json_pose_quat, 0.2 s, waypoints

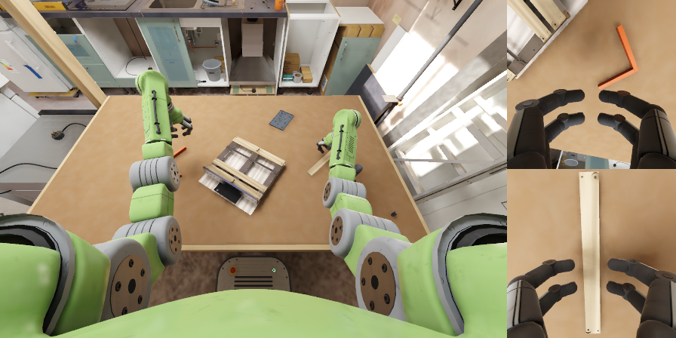R 635 -383 795, 12 -12 -99, -74 -67 0, 42, tips 18 -29 131, 18 29 130, -18 29 131, -18 -29 131. L 653 326 925, 12 2 -99, -28 96 -2, 17, tips 18 17 131, 18 -17 131, -18 -17 131, -18 17 131. Base. Head 0 58. Camera 104 0 1505, 53 0 -85, 0 -100 0
{"right": {"position": [0.635, -0.383, 0.795], "rotation": [0.033, 0.911, -0.404, 0.079], "gripper": 0.042, "thumb": [0.018, -0.029, 0.131], "index": [0.018, 0.029, 0.130], "middle": [-0.018, 0.029, 0.131], "ring": [-0.018, -0.029, 0.131]}, "left": {"position": [0.653, 0.326, 0.925], "rotation": [0.061, -0.144, 0.988, 0.001], "gripper": 0.017, "thumb": [0.018, 0.017, 0.131], "index": [0.018, -0.017, 0.131], "middle": [-0.018, -0.017, 0.131], "ring": [-0.018, 0.017, 0.131]}, "base": [0.000, 0.000, 0.000], "head": [0.000, 1.011]}

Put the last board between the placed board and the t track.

{"right": {"position": [0.636, -0.385, 0.779], "rotation": [0.033, 0.911, -0.404, 0.080], "thumb": [0.018, -0.028, 0.130], "index": [0.018, 0.029, 0.131], "ring": [-0.018, -0.028, 0.131]}, "left": {"position": [0.653, 0.325, 0.925], "gripper": 0.018}, "base": [0.000, 0.000, 0.001]}
